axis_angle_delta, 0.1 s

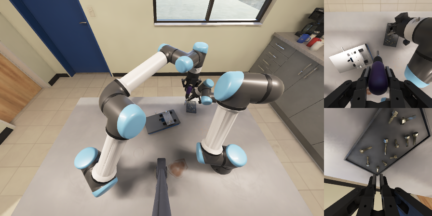R 622 -287 809, 24 30 -92, -56 82 12, 8. L 490 -206 1077, -1 1 -100, 0 -100 -1, 34. Camera -86 -1 1616, 60 -1 -80, -1 -100 0

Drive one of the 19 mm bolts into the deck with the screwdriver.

right position: 0.0 0.1 -0.3; rotation: 0.00 -1.00 -0.02 0.5; gripper: 0.9
left position: 0.0 0.0 0.1; rotation: -0.92 0.39 0.01 0.7; gripper: 2.5
